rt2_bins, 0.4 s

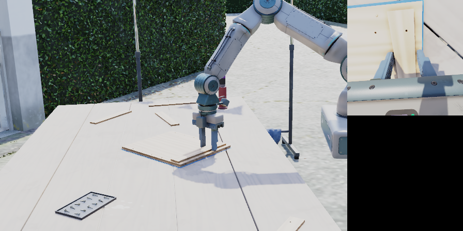R 573 39 25, 0 0 -100, -82 58 0, 43. Base. Camera 373 1703 574, 18 -95 -25, -98 -18 -4

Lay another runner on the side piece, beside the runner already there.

0 112 159 162 128 128 130 121 128 128 128
